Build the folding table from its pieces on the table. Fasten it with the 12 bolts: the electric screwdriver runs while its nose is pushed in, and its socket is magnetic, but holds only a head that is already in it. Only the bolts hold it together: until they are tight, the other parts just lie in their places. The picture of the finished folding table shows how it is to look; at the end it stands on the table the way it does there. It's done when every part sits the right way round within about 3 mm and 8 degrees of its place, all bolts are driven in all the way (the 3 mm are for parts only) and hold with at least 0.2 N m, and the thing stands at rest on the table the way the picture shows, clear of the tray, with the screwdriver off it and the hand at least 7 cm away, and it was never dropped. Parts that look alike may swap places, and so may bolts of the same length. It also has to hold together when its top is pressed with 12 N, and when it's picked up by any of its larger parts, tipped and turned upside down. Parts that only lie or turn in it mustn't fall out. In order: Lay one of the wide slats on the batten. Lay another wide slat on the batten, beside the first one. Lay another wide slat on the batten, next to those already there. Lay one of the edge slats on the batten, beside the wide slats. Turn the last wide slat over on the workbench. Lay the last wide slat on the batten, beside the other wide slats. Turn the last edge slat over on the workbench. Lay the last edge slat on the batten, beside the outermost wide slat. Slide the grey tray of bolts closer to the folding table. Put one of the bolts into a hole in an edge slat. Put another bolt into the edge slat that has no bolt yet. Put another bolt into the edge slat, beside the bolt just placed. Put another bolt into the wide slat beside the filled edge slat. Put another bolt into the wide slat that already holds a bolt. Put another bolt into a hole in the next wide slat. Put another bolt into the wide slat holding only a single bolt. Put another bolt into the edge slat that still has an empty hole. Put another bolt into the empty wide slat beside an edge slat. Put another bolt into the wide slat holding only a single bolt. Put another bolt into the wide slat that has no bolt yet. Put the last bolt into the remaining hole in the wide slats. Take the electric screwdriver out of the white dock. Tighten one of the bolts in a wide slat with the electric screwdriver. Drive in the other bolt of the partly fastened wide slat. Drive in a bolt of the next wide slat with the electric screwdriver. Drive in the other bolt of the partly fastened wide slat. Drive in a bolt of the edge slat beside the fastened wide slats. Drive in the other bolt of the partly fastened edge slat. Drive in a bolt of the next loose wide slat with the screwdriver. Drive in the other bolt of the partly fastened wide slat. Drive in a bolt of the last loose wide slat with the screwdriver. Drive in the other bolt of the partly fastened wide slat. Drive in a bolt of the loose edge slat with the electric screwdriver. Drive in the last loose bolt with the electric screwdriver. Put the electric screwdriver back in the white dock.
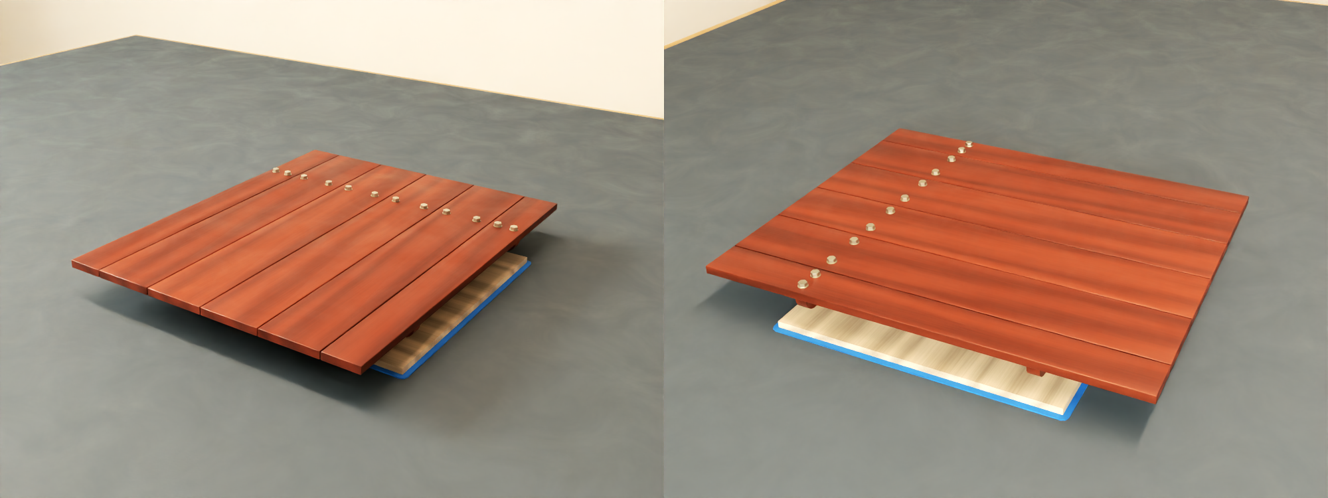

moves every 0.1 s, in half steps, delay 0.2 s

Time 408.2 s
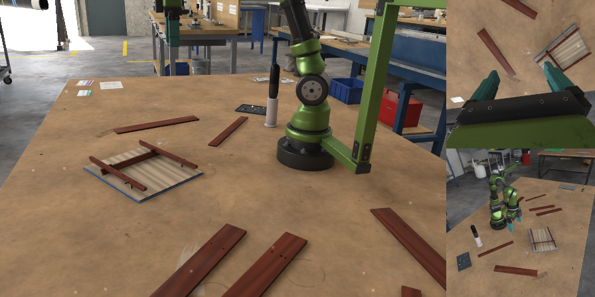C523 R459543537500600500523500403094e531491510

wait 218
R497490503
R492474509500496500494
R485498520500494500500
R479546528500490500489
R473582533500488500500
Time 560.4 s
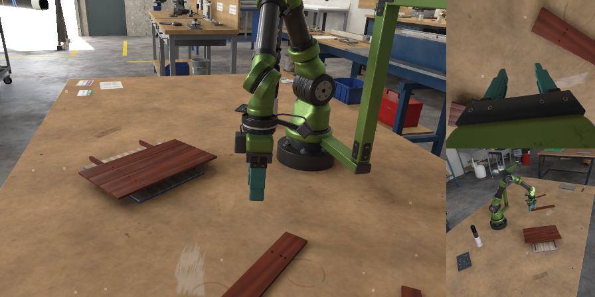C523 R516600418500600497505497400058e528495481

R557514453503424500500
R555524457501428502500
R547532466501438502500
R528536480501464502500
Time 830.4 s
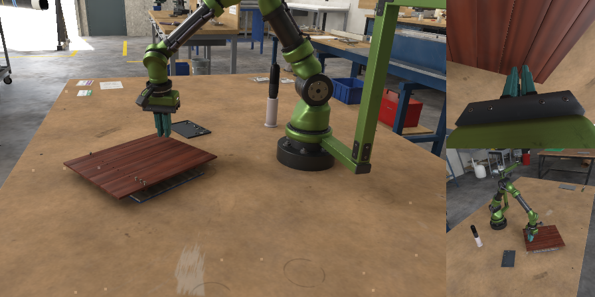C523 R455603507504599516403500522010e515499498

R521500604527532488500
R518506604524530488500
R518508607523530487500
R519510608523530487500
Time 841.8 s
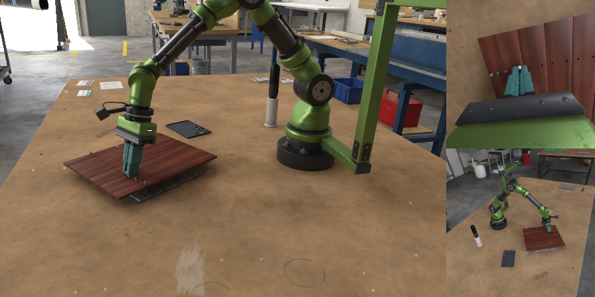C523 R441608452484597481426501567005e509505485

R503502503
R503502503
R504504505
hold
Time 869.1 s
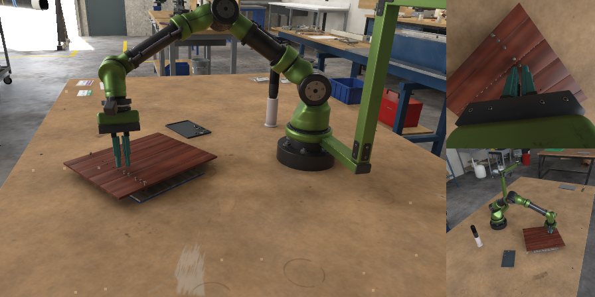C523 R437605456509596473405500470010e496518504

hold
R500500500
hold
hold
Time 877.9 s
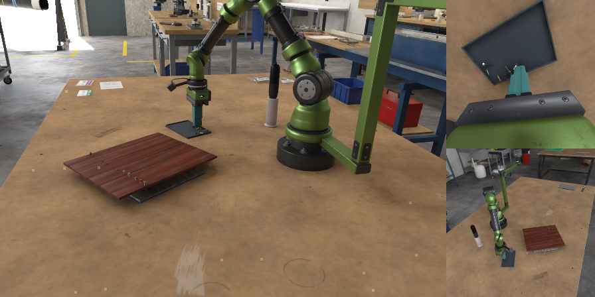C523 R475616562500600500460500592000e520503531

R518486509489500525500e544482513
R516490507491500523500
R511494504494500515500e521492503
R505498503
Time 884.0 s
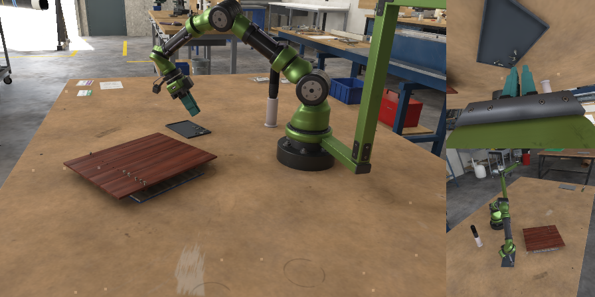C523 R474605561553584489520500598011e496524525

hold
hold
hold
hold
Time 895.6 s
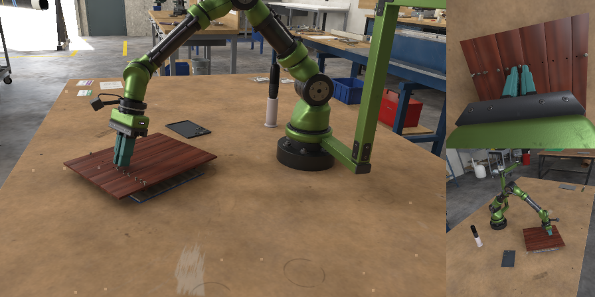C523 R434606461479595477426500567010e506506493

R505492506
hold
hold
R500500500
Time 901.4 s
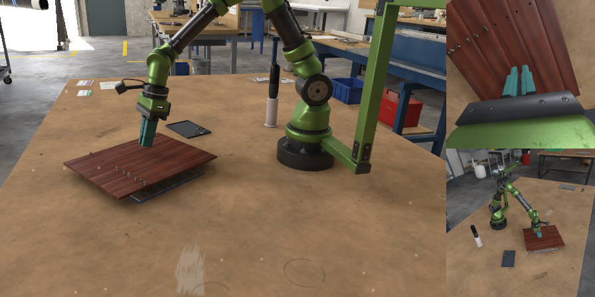C523 R445602483479597487446500584010e518497499

R553504593504542489500
R553504593503544487500
R555506595503544487495
R555514595500546487500
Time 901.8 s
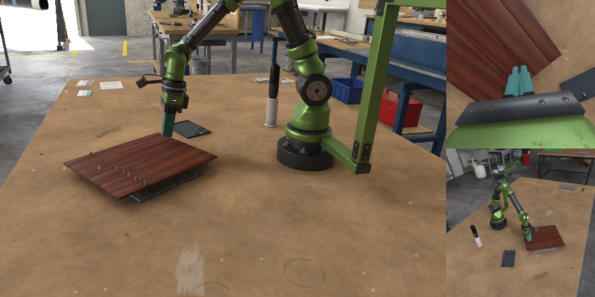C523 R458603507484599496477500597004e524494502

R555520592500548487500
R555526586500546487500
R555528576498544488500e487510529
R541528557498534491500
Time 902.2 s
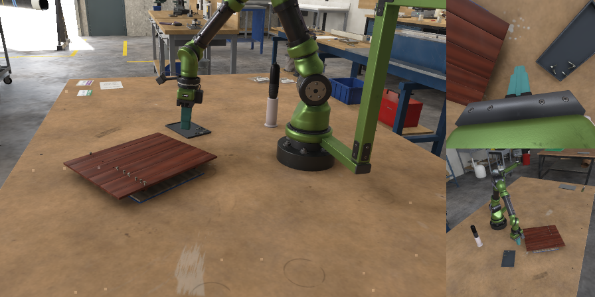C523 R469606527493600500512501599000e525494505

R524530535501520494500
R508520516500508497500
R502508506
hold
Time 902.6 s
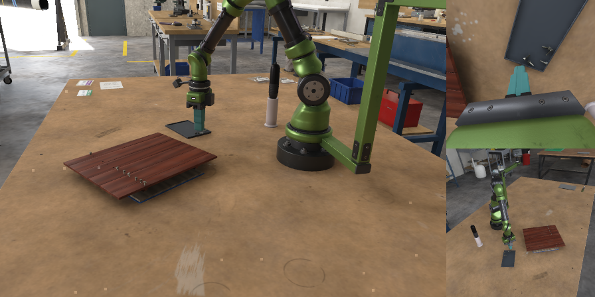C523 R478611539499600499535501594000e521496511

hold
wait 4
R500502500
R500512497
R499518496
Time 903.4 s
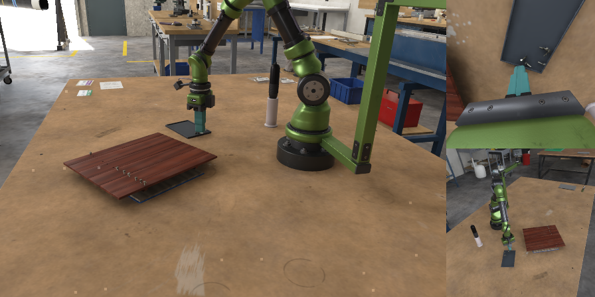C523 R479613541500600500537500593000e520497511

R496514498
R491508502
R490504503
R490502503
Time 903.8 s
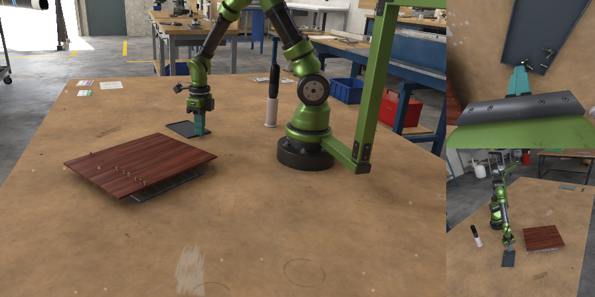C523 R478616540500600500537500593000e518498512

R490502503
R488502505
R488502505
R491500505
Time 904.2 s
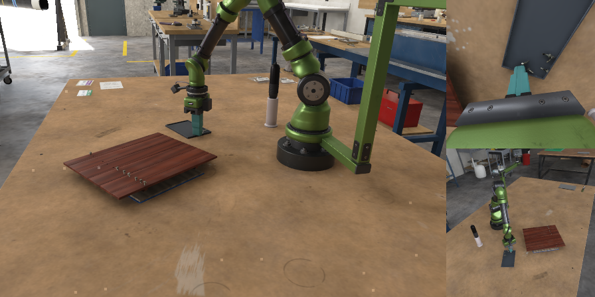C523 R476616541500600500537500593000e517499512

R497492503501500502500
R507484499502500506500
R513482494507500518500
R518486493510500525500
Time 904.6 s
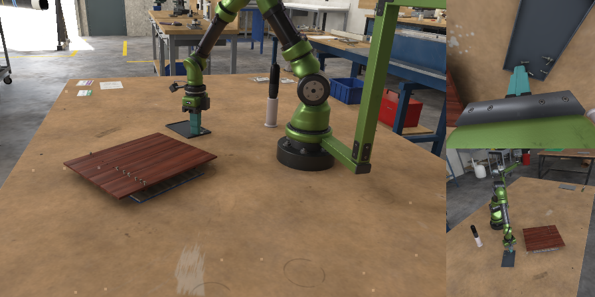C523 R475616542500600500537500593000e516499512

R515490493509500524500
R509492495507500518500
hold
R502500499
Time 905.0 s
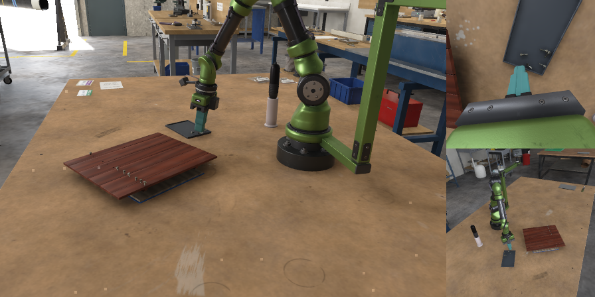C523 R478612540483598506537500593000e526494510

R502500499500500500500
hold
R500500500
hold
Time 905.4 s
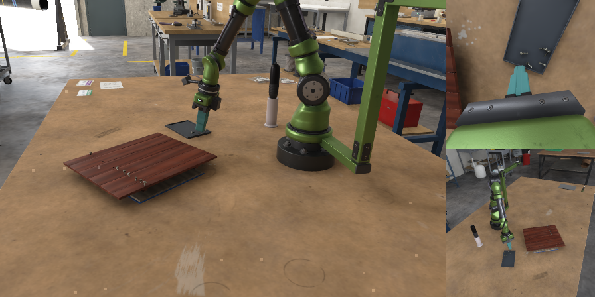C523 R478612540481598507537500593000e528493510

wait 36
R498490501498492494500
R495478504496478485514
R492468506494460474506
R491466508494444464507
R489468512497436458500
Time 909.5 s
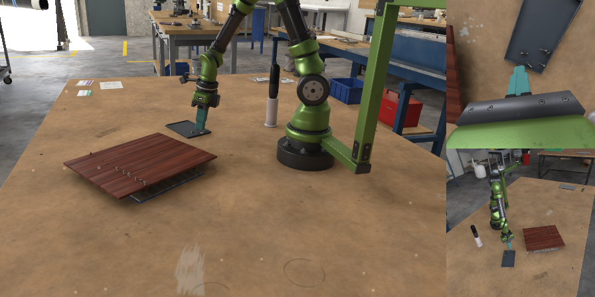C523 R478610541485599505530500595000e528493510

R490476513502434455508
R492488512507436455500e447530502
R492498512513436459503
R492506512518434459500
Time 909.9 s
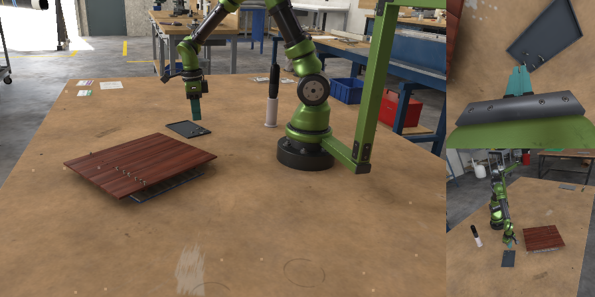C523 R476603543514599503484500599006e520497511

R492514509522434461500
R490520510526436466500
R490526510530438470503
R494532508525452480500
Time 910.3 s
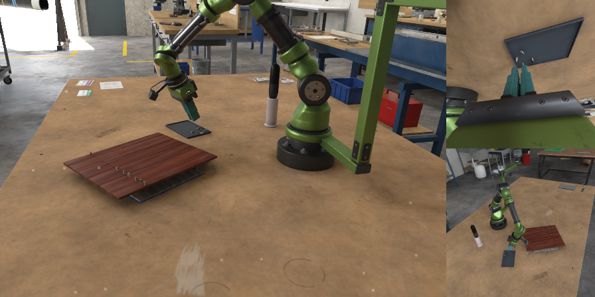C523 R474604545537589528439500580008e509504507

R497534505517470489500
R498526504509486495500
hold
hold
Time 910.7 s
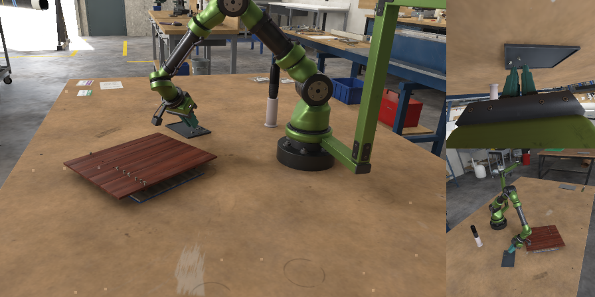C523 R472610547535575556415501553011e502510499

hold
hold
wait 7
R500504497
R500508497
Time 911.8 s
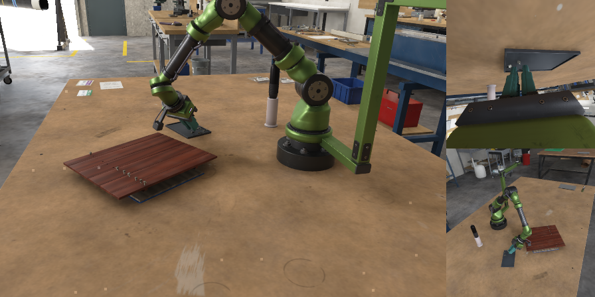C523 R473612547535574557414500552011e502511498

R499510498
R500510500
R501510502
R501508502
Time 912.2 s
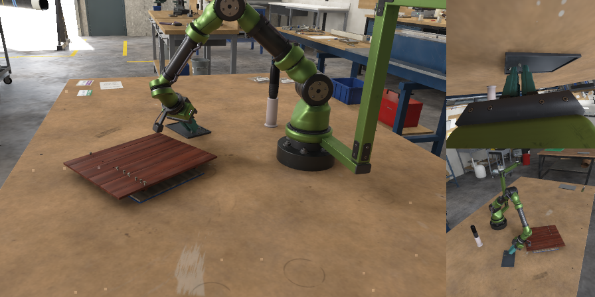C523 R472613547535574557414501552011e501512498

hold
R500502500
R500500500500500500489
hold
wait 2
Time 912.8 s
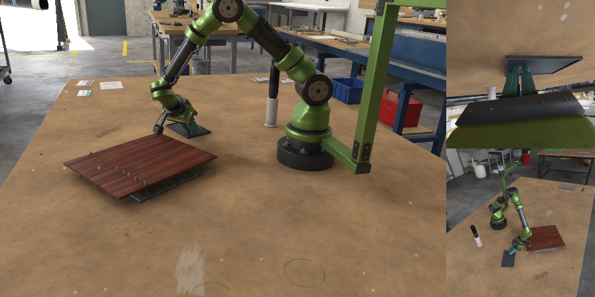C523 R473615547535574557415500552011e500512498

hold
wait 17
R499496498500498500500
R495480497497488503500
R488464492494472502500
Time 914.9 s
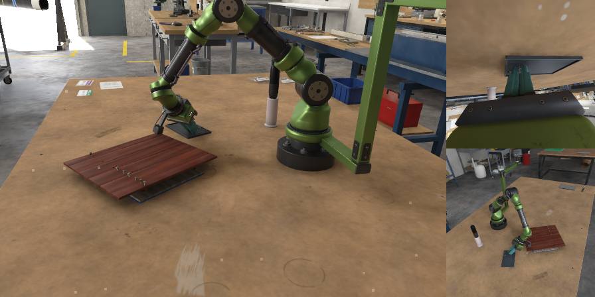C523 R473615547535574557414500552006e500512498

R478466482490452503500
R470476473485434504500e556452506
R466484468484424503500
R466486468483424501500
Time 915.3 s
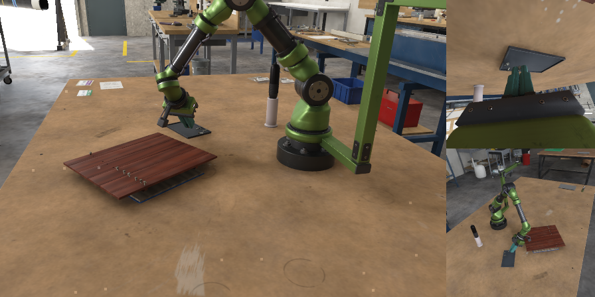C523 R469609544517578560404501527006e507506497

R466488468480424498500
R466488468482424497500
R466490468484424493500
R468490467485424491500
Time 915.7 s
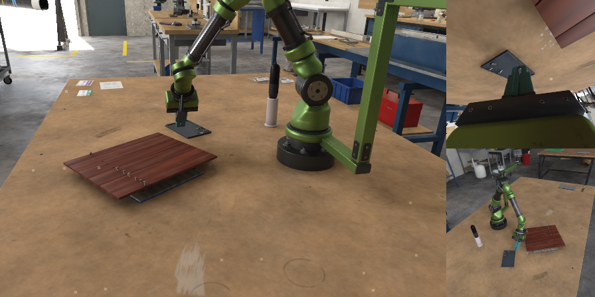C523 R462606537485586549405501469006e518497500

R466490468487424490500
R466492468489422486500
R466494465490422485500
R468496464492422484500
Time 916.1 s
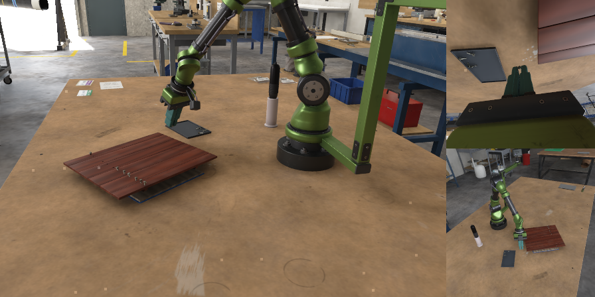C523 R455604531470591529431500427006e525494508

R470498463494422484500e487524570
R470498460497420484500
R469498459500420482500
R464500457503422482500
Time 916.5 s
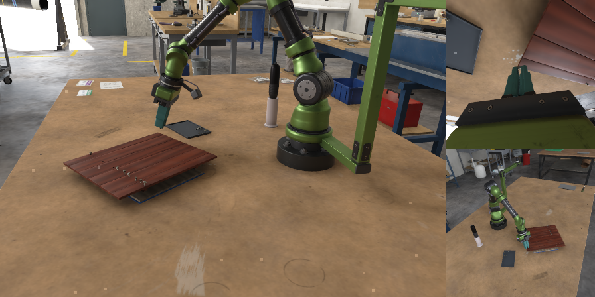C523 R447603522473596503490500401006e524497522

R462500456504422483500
R462500456507422486500
R463500455510422487500
R462500454513422487500
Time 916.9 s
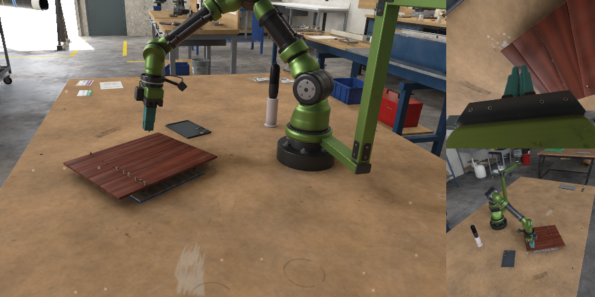C523 R440602513488599493547500412006e515506529

R461500452514422489500
R462500451515422493500
R465500451516422494500
R464500450517424496500e461534452
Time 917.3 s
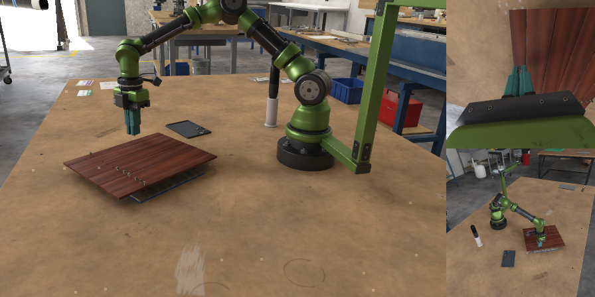C523 R432602504499600497584500446006e503515525

R464502447517424499500
R466502445517422502500
R464504447517422504500
R464504447516424507500
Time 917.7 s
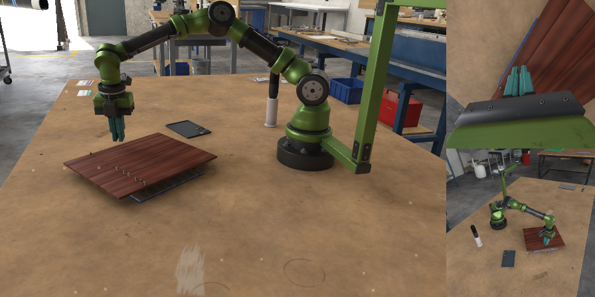C523 R424602492499599511600500508006e494522514

R467504447515428509500
R469506450513434510500
R477512462509452508500
R487518477504472505500
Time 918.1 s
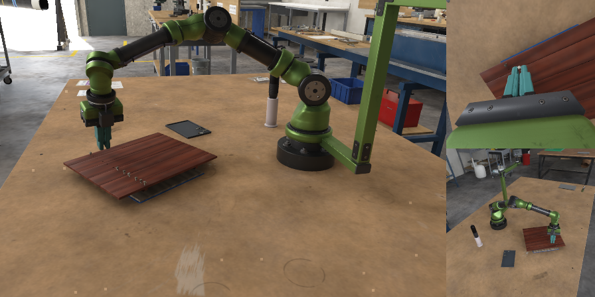C523 R416603480486597519580500560006e491525505

R494512489501488502500
R499504496
hold
hold
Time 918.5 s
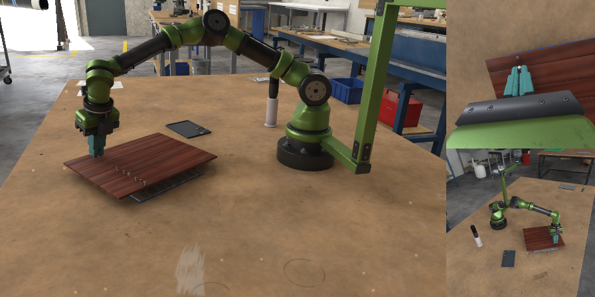C523 R414606476479596519567500574006e490527502

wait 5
R498500501
R494502505
R492504506
R495506504e495510507
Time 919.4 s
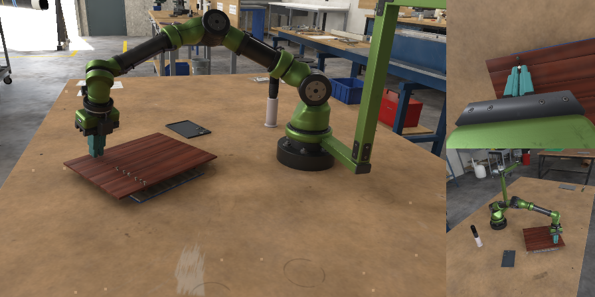C523 R413606476479596519568500574006e490527502

R497506503
R500504503
R500504503
hold
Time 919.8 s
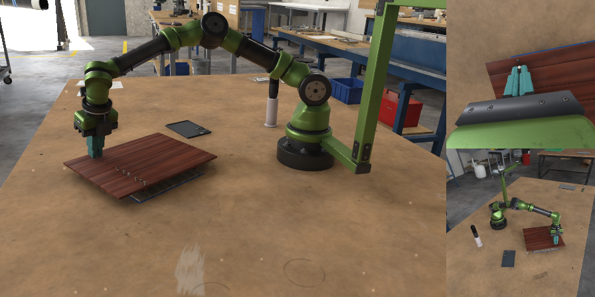C523 R412607477479596519568500574006e489529503

hold
hold
hold
hold
R501502502
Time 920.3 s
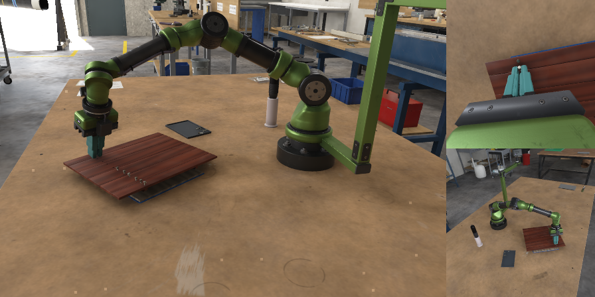C523 R412607477479596519568500574006e489529503

R501498502
R500496503
R495496504
R495500504
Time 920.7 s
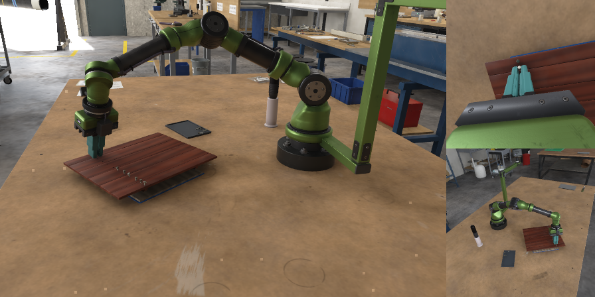C523 R413607477479596519568500574006e489529503

R497504503
R497504503
R497504503
R498504501
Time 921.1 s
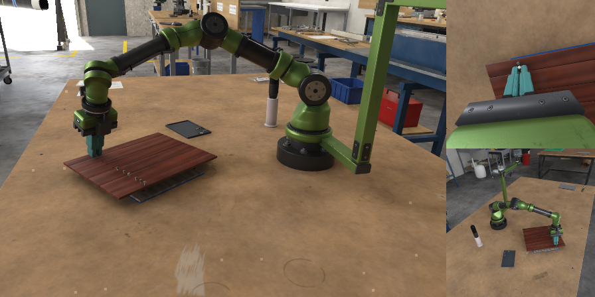C523 R412607478479596519568500574006e489529503

hold
R500506500
R502508499
R503508497
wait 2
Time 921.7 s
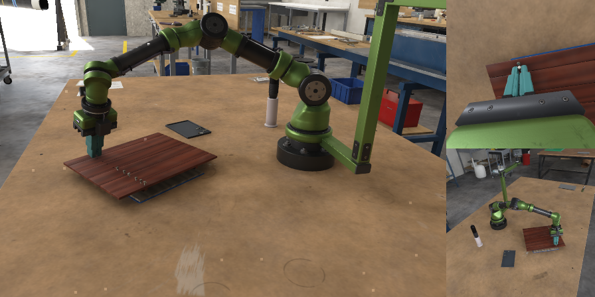C523 R412607478479596519568500574006e489529503

hold
hold
hold
hold
